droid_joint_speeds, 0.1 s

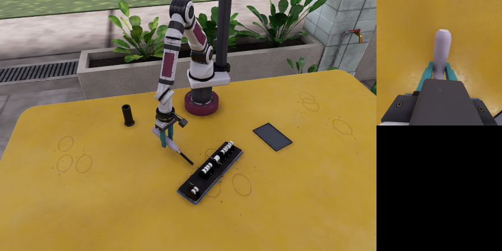R joints 35 31 121 -14 33 101, 272 -203 54, -3 -3 -100, -64 76 0, 29. Camera 1053 -237 860, -73 11 -68, 18 98 -2

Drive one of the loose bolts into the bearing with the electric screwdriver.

[-0.08, 0.03, 0.05, 0.01, -0.10, 0.12, 1.00]
